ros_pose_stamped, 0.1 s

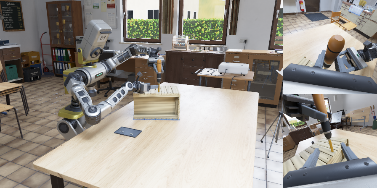R 480 32 254, 56 82 -11, 83 -56 0, 70. L 517 71 344, 43 -74 -51, -86 -50 0, 30. Base. Camera 846 -1460 662, -27 92 -29, 96 28 0
right_pose: {position: {x: 0.4798, y: 0.0315, z: 0.2543}, orientation: {x: -0.661, y: -0.348, z: -0.588, w: 0.312}}
right_gripper: {position: 0.0698}
left_pose: {position: {x: 0.5170, y: 0.0713, z: 0.3437}, orientation: {x: 0.753, y: -0.434, z: 0.429, w: 0.246}}
left_gripper: {position: 0.0296}
base: {forward: 0.0000, left: 0.0000, turn_left: 0.000}

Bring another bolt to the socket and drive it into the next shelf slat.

right_pose: {position: {x: 0.4806, y: 0.0318, z: 0.2540}, orientation: {x: -0.662, y: -0.347, z: -0.586, w: 0.312}}
left_pose: {position: {x: 0.5171, y: 0.0713, z: 0.3369}, orientation: {x: 0.755, y: -0.436, z: 0.423, w: 0.246}}
left_gripper: {position: 0.0004}
base: {forward: -0.0001, left: 0.0001, turn_left: 0.000}
